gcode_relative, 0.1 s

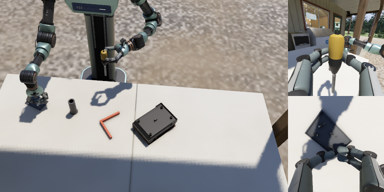R 586 -276 799, 0 0 -100, -40 92 0, 5, tips 0 -11 130, 12 10 131, -12 10 131. L 428 111 1061, 64 -77 0, -77 -64 2, 30, tips 0 23 144, 12 -24 146, -12 -24 146. Base. Camera 1479 285 2164, -59 4 -81, -3 100 7

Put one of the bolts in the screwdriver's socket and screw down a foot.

T1 G91 G1 X0.0 Y0.0 Z0.0 A0.0 B0.0 C0.0 S5.1
T2 G91 G1 X0.0 Y0.0 Z0.0 A0.0 B0.0 C0.0 S15.1
